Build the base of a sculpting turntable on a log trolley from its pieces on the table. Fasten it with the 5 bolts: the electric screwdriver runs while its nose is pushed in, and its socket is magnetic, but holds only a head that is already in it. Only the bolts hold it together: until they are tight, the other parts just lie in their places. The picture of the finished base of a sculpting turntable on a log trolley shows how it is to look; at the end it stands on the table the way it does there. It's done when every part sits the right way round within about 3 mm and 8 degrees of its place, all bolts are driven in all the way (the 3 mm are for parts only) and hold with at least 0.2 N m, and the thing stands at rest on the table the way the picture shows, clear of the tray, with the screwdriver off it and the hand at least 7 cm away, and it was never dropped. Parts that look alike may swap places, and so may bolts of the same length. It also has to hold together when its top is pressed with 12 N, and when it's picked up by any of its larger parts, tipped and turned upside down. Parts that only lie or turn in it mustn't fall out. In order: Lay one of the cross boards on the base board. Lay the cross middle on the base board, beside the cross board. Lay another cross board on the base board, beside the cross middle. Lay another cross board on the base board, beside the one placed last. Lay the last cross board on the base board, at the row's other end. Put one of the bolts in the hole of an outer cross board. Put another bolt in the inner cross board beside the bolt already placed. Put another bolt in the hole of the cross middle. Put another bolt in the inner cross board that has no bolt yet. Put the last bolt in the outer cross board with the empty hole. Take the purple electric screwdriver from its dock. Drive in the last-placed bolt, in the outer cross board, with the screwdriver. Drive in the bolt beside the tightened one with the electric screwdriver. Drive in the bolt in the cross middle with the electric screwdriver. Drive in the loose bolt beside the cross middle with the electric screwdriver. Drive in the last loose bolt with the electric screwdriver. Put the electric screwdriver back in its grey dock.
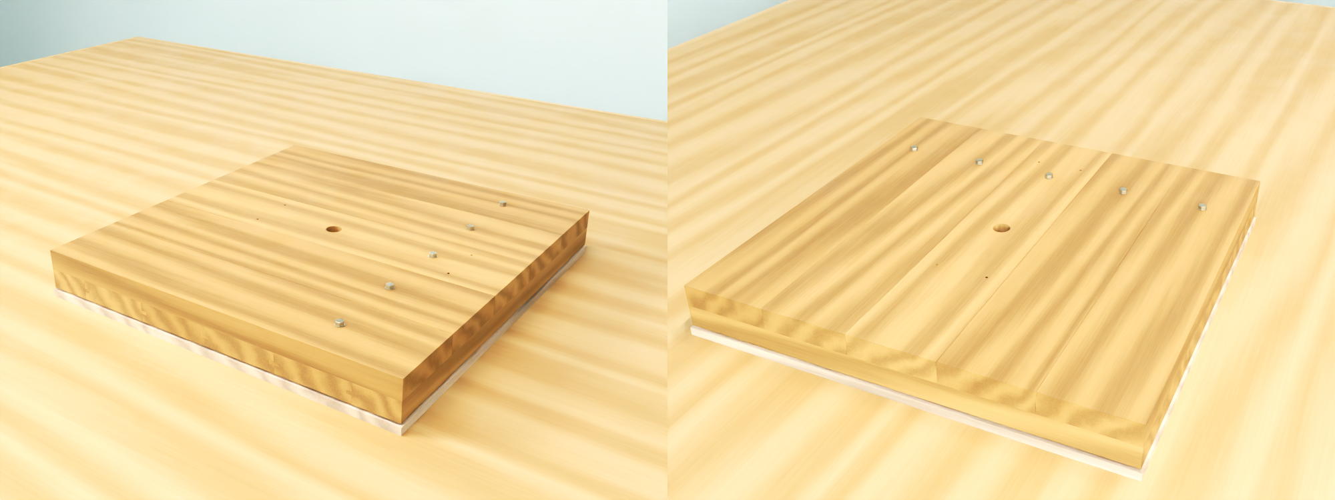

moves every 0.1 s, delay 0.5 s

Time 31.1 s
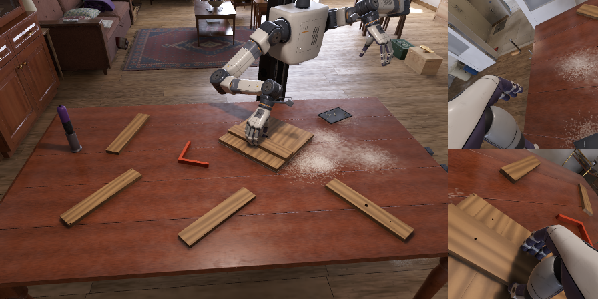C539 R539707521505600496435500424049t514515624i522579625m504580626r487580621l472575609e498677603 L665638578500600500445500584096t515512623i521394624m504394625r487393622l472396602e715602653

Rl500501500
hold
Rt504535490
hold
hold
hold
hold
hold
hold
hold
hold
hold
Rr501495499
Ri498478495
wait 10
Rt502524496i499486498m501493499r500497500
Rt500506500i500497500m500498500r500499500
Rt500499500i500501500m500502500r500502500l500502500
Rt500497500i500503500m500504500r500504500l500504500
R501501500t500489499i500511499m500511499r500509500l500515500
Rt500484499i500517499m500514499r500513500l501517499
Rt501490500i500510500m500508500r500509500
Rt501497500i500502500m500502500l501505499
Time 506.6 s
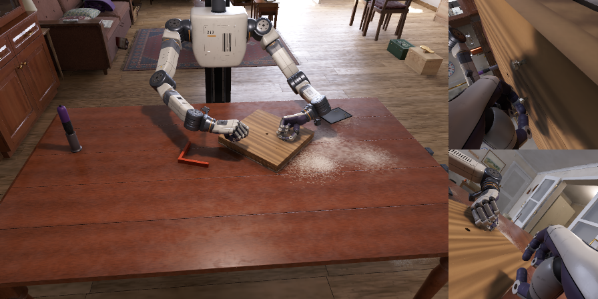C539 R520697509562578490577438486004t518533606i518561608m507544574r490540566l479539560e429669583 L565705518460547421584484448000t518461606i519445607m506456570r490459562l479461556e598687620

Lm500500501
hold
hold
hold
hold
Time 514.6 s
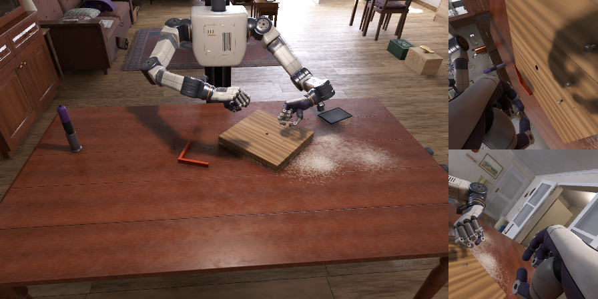C539 R519658510562578490577438486004t518533606i518561608m507544574r490540566l479539560e422650578 L566688521460547421584484448004t518467606i518439608m506456574r490459566l479461559e603682620

R500491500
hold
hold
R500500500
hold
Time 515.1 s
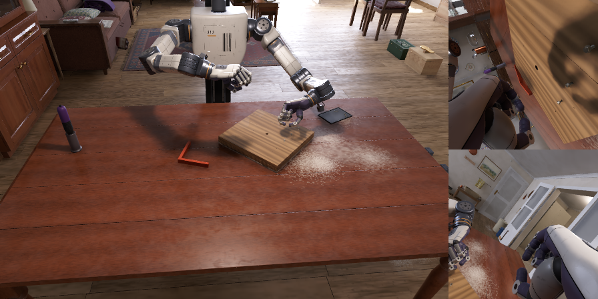C539 R519637509562578490577437487004t518533606i518561608m507544574r490540566l479539560e423638576 L566688521460547421584485448004t518467606i518439608m506456574r490459566l479461559e603683620

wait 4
B500505500
B500515500
L502500500 B500528500
B500540500
B500551501
B499559501
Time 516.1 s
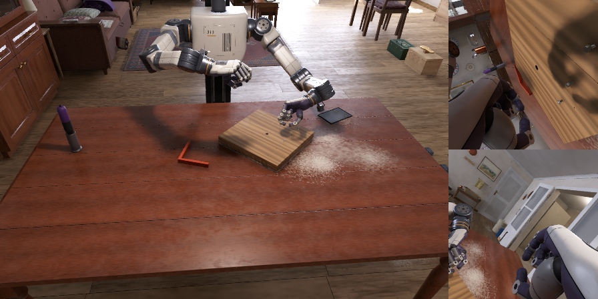C539 R520635509562578490577437487004t518533606i518561608m507544574r490540566l479539560e424636576 L566688521460547421584484448004t518467606i518439608m506456574r490459566l479461559e603683620

B499563500
B500565500
B500564500
B500560501
B500554500
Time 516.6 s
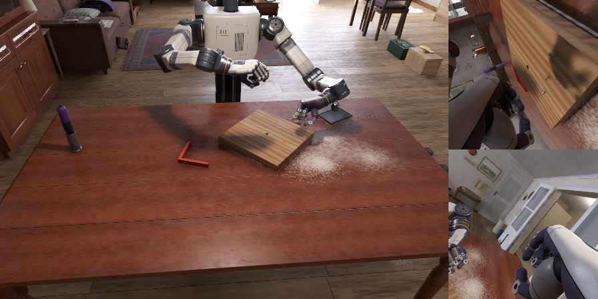C539 R539635511562578490577437487004t518533606i518561608m507544574r490540566l479539560e440636577 L586688522460547421584484448004t518467606i518439608m506456574r490459566l479461559e619683621

B500547500
B500536500
B500524501
B500511500
hold
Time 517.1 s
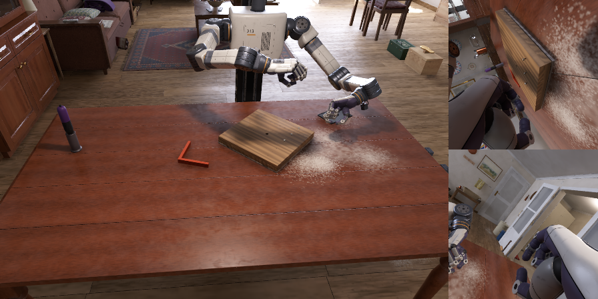C539 R573635513562578490577438487004t518533606i518561608m507544574r490540566l479539560e474636579 L620688524460546421584485448004t518467606i518439608m506456574r490459566l479461559e653683624

hold
hold
hold
hold
hold
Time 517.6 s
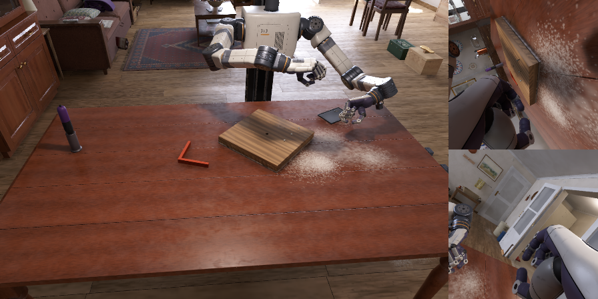C539 R588635514561578490577438487004t518533606i518561608m507544574r490540566l479539560e491636580 L634688525460546421584485448004t518467606i518439608m506456574r490459566l479461559e670683625

hold
hold
hold
hold
hold
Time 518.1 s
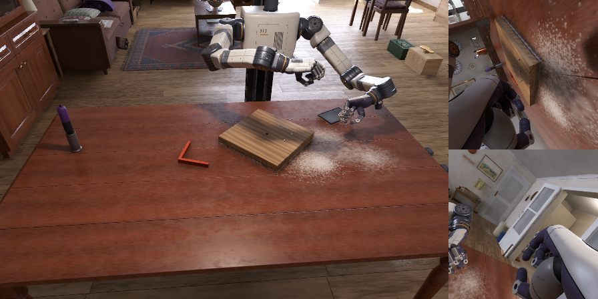C539 R587635514562578490577438487004t518533606i518561608m507544574r490540566l479539560e490636580 L633688525460546421584485448004t518467606i518439608m506456574r490459566l479461559e669683625

hold
hold
hold
hold
hold
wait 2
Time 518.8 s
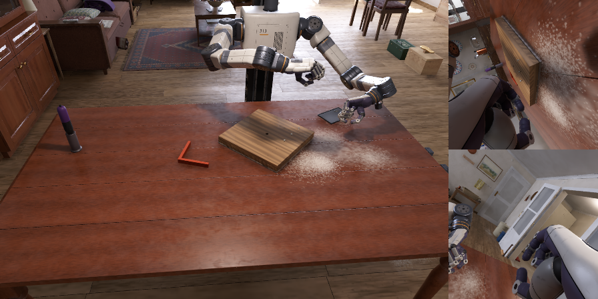C539 R586635514562578490577437487004t518533606i518561608m507544574r490540566l479539560e490636580 L633688525460546421584484448004t518467606i518439608m506456574r490459566l479461559e670683625

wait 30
L500500501
L500501505502501498500
L501502511504503496500t500499500
L502503521507505493500i500501500m500500499r500500499l500500499
L504504528509507491500m500500498r500500498l500500498
L505504533511508489500m500500497r500500497l500500498
L505503535512509489500m500500502r500500501l500500501
L505502536512509488500
L504502537512510488500m500500502
L504502537512510488500e514486506
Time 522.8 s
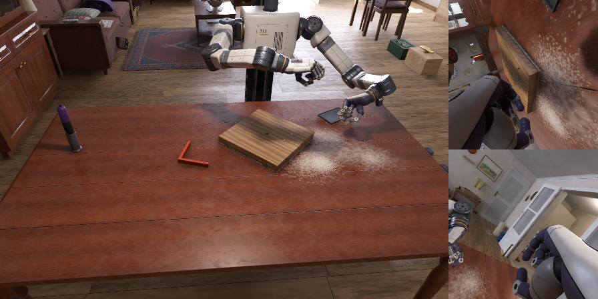C539 R586635514562578490577437487004t518533606i518561608m507544574r490540566l479539560e490636580 L634689531460554426581482443003t518466606i518439608m506456573r490459565l479461559e671682626

L503502537512510488500e519479508
L504502537512509488500e521474509
L505502537512509488500e520472508
L505504536512509489500e518472507
L505506534512509489500e515474506
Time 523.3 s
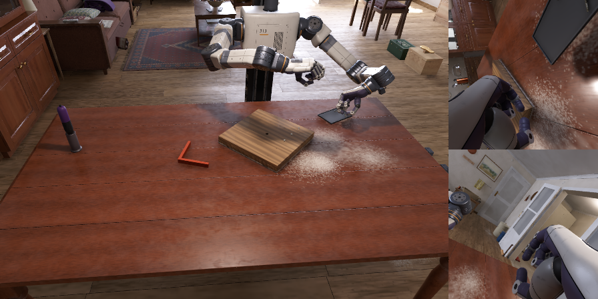C539 R586635514562578490577437487004t518533606i518561608m507544574r490540566l479539560e490636580 L636691549463574444567480429003t518466606i518440608m506456574r490459566l479461559e678677630

L504508534512509489500e512477504
L504509534512509488500e508482503
L503513535512509488500e506485502
L503516533512509488500e504486501
L502520531512508488500e503487498
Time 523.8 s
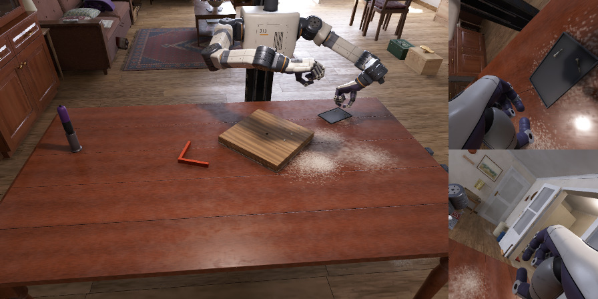C539 R586635514562578490577437487004t518533606i518561608m507544574r490540566l479539560e490637580 L639693568473590465551483416003t518466606i518440608m506456574r490459566l479461559e687665634

L502521528512508489500e501490495
L501523522510507491500
L500521515507505493500e497500494
L499516508504503496500
L500510503e499496496
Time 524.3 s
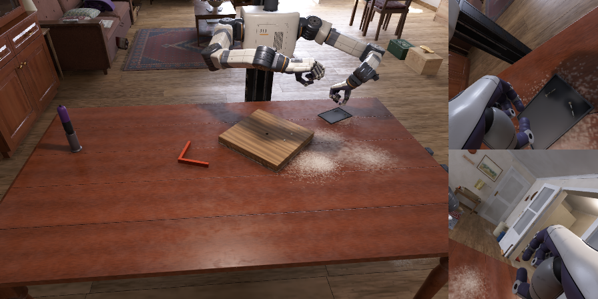C539 R587634514562578490577437487004t518533606i518561608m507544574r490540566l479539560e490636580 L641700585488598486535491407003t518466606i518440608m506456574r490459566l479461559e692656636

hold
L500502500
hold
hold
hold
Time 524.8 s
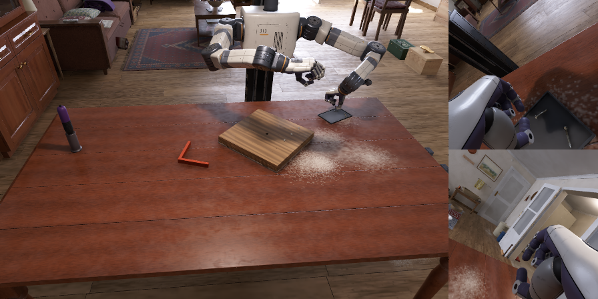C539 R587635514562578490577437487004t518533606i518561608m507544574r490540566l479539560e490636580 L642709594500600499526499403003t518466606i518440608m506456574r490459566l479461559e691654633

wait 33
L503503501500498500500
L506507502500496500500
L508512503500494500500
L508514503500494500500
L506513502500495500500
L503510501
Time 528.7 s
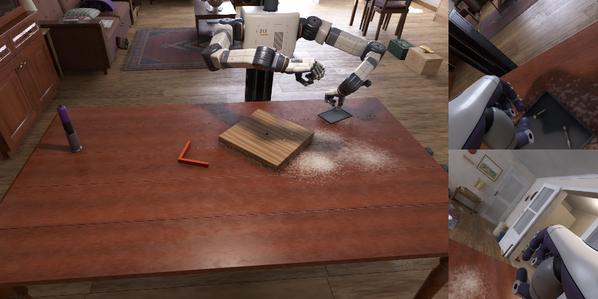C539 R586635514562578490577437487004t518533606i518561608m507544574r490540566l479539560e490637580 L642710594500600499526499403003t518466606i518440608m506456574r490459566l479461559e691654633

L501506500
L500504500
hold
Li500499501
Li500499502
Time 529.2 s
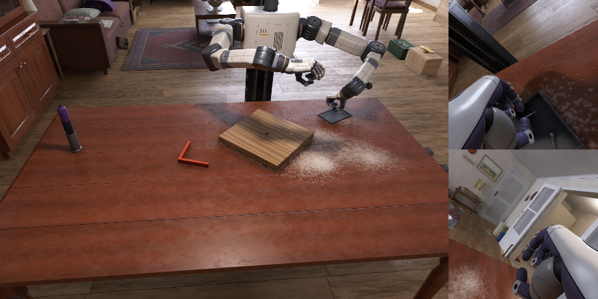C539 R587635514562578490577437487004t518533606i518561608m507544574r490540566l479539560e490637580 L645715595500600499534499406003t518466606i518440608m506456574r490459566l479461559e693654636

hold
hold
Li499499502
hold
Li499498503
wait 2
L500503500
Lt500499499i500501500
L500502500t500496499i500503499m500500498r500500498l500500499
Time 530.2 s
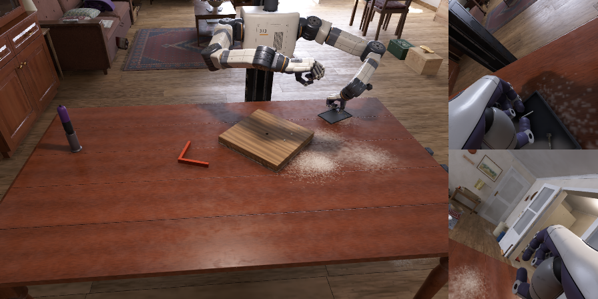C539 R586634514562578490577437487004t518533606i518561608m507544574r490540566l479539560e490637580 L646716595500600500534500406002t518466606i518441607m506456574r490459566l479461559e693655637

L501502498t501494497i501506497m500500497r500500497l500500497
L501502496m500500497r500500497
L502501495t500497499m500500497r500500497l500500497
L502501494t499504503i499496503m500500502r500500502l500500502
L502502493i499495504m500501503r500500502l500500504
L502502493i499494504
L502502493i499495504m500500502r500500502l500500501
L503503494
L503503493i499496504
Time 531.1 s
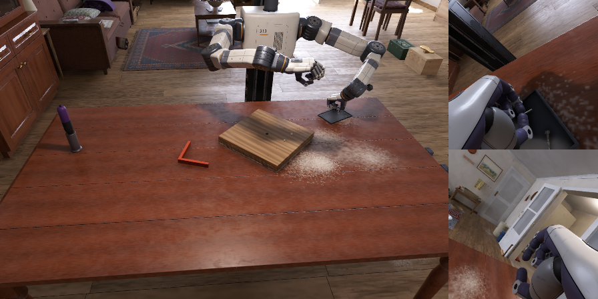C539 R586635514562578490577437487004t518533606i518561608m507544574r490540566l479539560e490637580 L646717594500600500534500406000t518460603i519446605m506456570r490459562l479461556e692655636

L503503493
L502503494
Li499498504
hold
hold
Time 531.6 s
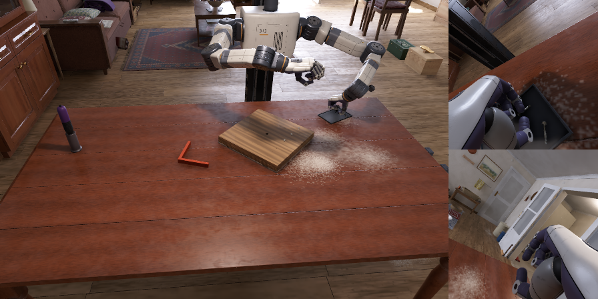C539 R586634514562578490577437487004t518533606i518561608m507544574r490540566l479539560e490636580 L647716591500600500534499406000t517464607i519442607m506457574r490460566l479461560e691655634

Li499498503
Le494523505
Li499498503
hold
hold
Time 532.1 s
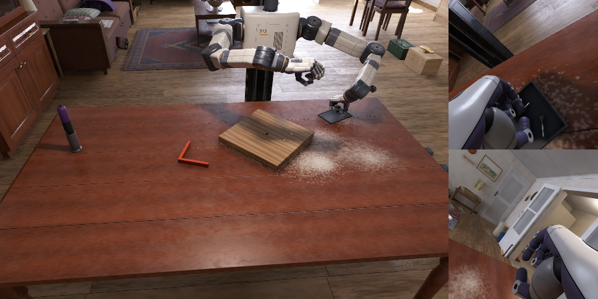C539 R586634514562578490577437487004t518533606i518561608m507544574r490540566l479539560e490637580 L648716589500600500534500406001t517465607i518441608m506457574r490460566l479461560e691655633

hold
hold
hold
hold
hold
